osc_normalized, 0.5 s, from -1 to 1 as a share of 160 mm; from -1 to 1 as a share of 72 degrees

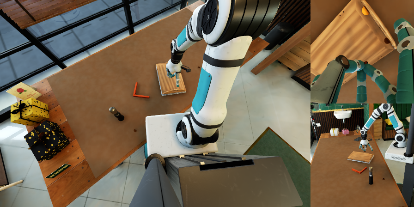R 494 8 141, -1 0 -100, 2 100 0, 1, tips 0 -7 143, 89 -29 145, 7 6 144, -6 6 144, -89 -29 145. Base. Camera -1 181 836, 38 -4 -92, -10 -100 0

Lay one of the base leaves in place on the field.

[0.018, -0.521, -0.260, 0.003, -0.001, 0.069, 1.00, 0.000, 0.000, 0.000, 0.000, 0.000, 0.000, 0.000, 0.000, 0.000, 0.000, 0.000, 0.000, 0.000, 0.000, 0.000, 0.000, 0.000, 0.000]
